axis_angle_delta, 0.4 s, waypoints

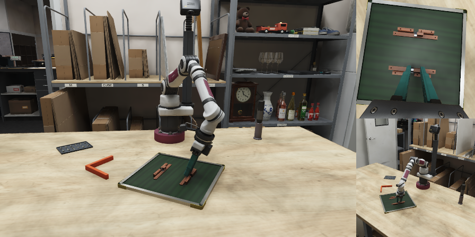R 453 29 791, -17 -30 -94, -86 51 0, 25. Camera 1264 -126 1212, -96 13 -25, 13 99 2

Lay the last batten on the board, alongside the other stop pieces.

position: 0.0 0.0 -0.5; rotation: 0.56 -0.72 -0.42 0.1; gripper: 1.9
